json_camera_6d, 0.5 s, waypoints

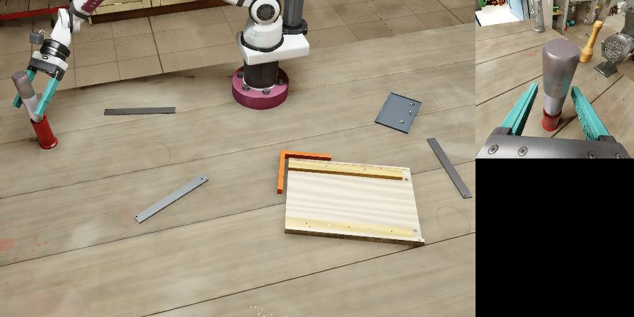R -521 -129 1154, -36 92 -15, -91 -31 28, 60. Camera 1668, 0 -67 -74
{"arm": {"position": [-0.521, -0.129, 1.154], "rotation": [-0.213, -0.238, -0.948, -0.909, -0.306, 0.281], "gripper": 0.060}}

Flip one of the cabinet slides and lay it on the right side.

{"arm": {"position": [-0.496, -0.181, 1.166], "rotation": [-0.188, -0.191, -0.963, -0.936, -0.263, 0.235], "gripper": 0.060}}
